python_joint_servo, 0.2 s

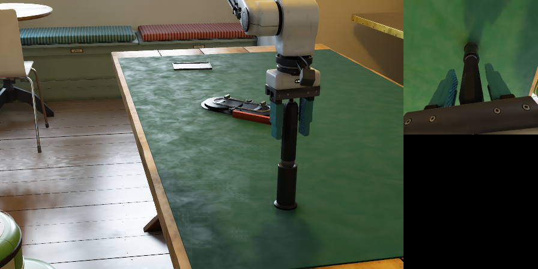R joints 26 70 96 61 105 75 -8, 728 -500 166, 0 0 -100, -99 -14 0, 50. Torso joints 575. Base. Camera 331 -1610 578, 18 92 -34, 98 -19 0
arm.servo_j([0.453, 1.221, 1.683, 1.061, 1.832, 1.311, -0.139])
arm.gripper.move(0.050)
torso.move(0.575)
base.move(0.000, 0.000, 0.000)

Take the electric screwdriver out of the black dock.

arm.servo_j([0.459, 1.212, 1.687, 1.047, 1.836, 1.299, -0.134])
